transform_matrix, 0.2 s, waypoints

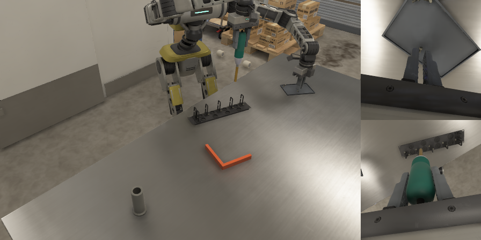R 498 -28 1108, 0 0 -100, 1 -100 0, 36. L 471 389 795, 0 0 -100, -21 98 0, 9. Base. Camera 1400 -678 1590, -72 32 -62, 40 92 0
right matrix: 1.000 0.005 0.003 0.498 0.005 -1.000 0.000 -0.028 0.003 0.000 -1.000 1.108; gripper: 0.036
left matrix: -0.977 -0.211 -0.001 0.471 -0.211 0.977 0.001 0.389 0.001 0.001 -1.000 0.795; gripper: 0.009
base: 0.000 0.000 0.000

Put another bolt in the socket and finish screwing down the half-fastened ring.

right matrix: 1.000 0.005 0.004 0.498 0.005 -1.000 0.000 -0.028 0.004 0.000 -1.000 1.109; gripper: 0.026
left matrix: -0.977 -0.211 0.000 0.471 -0.211 0.977 0.001 0.389 0.000 0.001 -1.000 0.784; gripper: 0.010
